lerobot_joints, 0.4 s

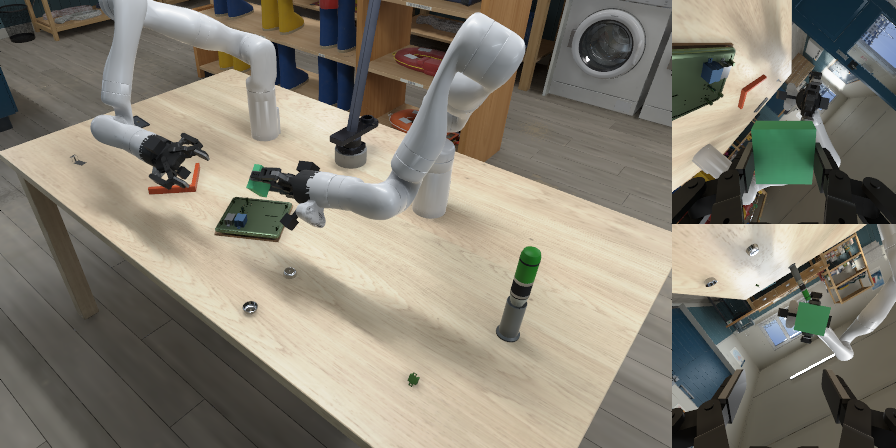R joints -9 61 -12 94 -78 82 -57, 539 -34 203, -7 100 -3, -87 -5 50, 73. L joints -37 52 -30 120 -72 58 33, 464 136 203, 15 -97 -20, 65 -6 76, 53. Camera 1103 897 831, -60 -52 -61, -66 75 0
{"right_j1.pos": -9.1, "right_j2.pos": 61.4, "right_j3.pos": -12.3, "right_j4.pos": 93.7, "right_j5.pos": -77.9, "right_j6.pos": 82.2, "right_j7.pos": -56.8, "right_grip.pos": 85, "left_j1.pos": -37.5, "left_j2.pos": 52.1, "left_j3.pos": -29.8, "left_j4.pos": 120.5, "left_j5.pos": -72.0, "left_j6.pos": 58.1, "left_j7.pos": 33.1, "left_grip.pos": 62}

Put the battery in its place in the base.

{"right_j1.pos": -8.8, "right_j2.pos": 63.5, "right_j3.pos": -14.5, "right_j4.pos": 95.0, "right_j5.pos": -82.2, "right_j6.pos": 82.0, "right_j7.pos": -55.5, "right_grip.pos": 85, "left_j1.pos": -28.6, "left_j2.pos": 61.1, "left_j3.pos": -33.4, "left_j4.pos": 105.9, "left_j5.pos": -71.5, "left_j6.pos": 61.0, "left_j7.pos": 32.3, "left_grip.pos": 51}
